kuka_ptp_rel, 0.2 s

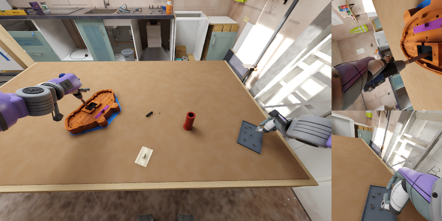R joints 79 90 -80 119 27 -52 115, 453 -427 808, 23 19 -96, 64 -77 0, 4, tips 18 33 106, 18 61 107, 7 44 74, -10 40 66. L joints 128 76 -123 106 -10 -40 31, 609 451 935, 60 72 -34, -77 64 1, 0, tips 65 -96 79, 22 -41 83, 5 -37 76, -11 -30 62. Torso joints 380. Base. Head 0 50. Camera 179 0 1254, 64 0 -77, 0 -100 0

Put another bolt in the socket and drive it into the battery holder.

R: PTP_REL {A1 -0.37, A2 -1.59, A3 0.18, A4 -0.95, A5 -0.54, A6 -2.95, A7 3.34}
R: GRIP(3.4)
L: GRIP(0.1)
